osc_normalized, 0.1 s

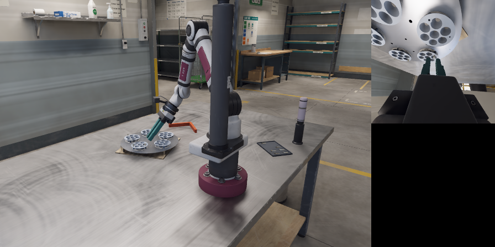R 382 -11 78, 33 53 -79, -87 49 -4, 13. Camera -425 704 510, 61 -72 -33, -77 -64 -1

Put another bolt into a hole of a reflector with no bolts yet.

[-0.045, -0.116, 0.020, -0.065, -0.012, -0.035, 0.67]
